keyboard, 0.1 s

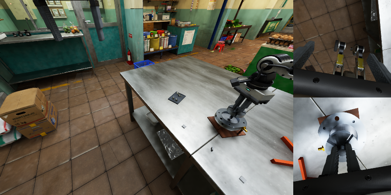R 424 350 341, 0 100 -1, -13 1 99, 16. L -187 57 335, 0 100 0, 100 0 -1, 110. Base. Head 0 40. Camera 486, 0 64 77, 100 0 0

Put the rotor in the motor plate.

R> a1 f1 x16
